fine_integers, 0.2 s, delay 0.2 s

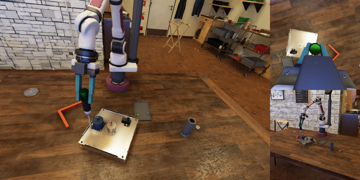R 398 -154 999, 33 -12 -94, -36 -93 0, 34. Camera 755 -66 1329, -75 20 -62, 17 98 11
39821,-15407,99919,29823,-5507,5380,3399

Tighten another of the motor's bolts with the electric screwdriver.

39705,-15139,99630,29820,-5502,5392,61
